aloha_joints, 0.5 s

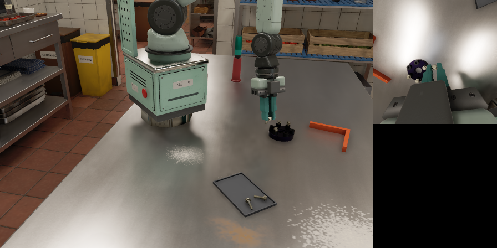R joints 39 42 -14 136 24 -6 32, 185 -340 853, -6 -25 -97, -97 25 0, 13. Camera -540 -1012 1318, 47 76 -46, 85 -53 0
[0.683, 0.737, -0.251, 2.368, 0.417, -0.102, 0.550, 0.14]

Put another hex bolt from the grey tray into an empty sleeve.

[0.363, 0.847, -0.319, 2.386, 0.536, -0.304, 0.585, 0.00]
